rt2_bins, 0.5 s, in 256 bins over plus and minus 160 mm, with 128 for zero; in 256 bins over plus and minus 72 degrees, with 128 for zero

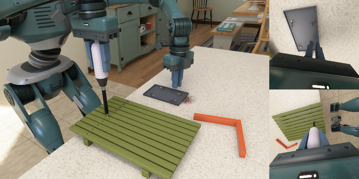R 425 -124 204, 1 0 -100, -100 0 -1, 33. L 517 167 42, 0 0 -100, 34 94 0, 10. Base. Camera 780 -465 394, -52 71 -48, 82 57 -4

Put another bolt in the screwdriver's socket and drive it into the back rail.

0 128 128 124 128 128 128 255 128 128 128 128 128 128 232 128 128 128
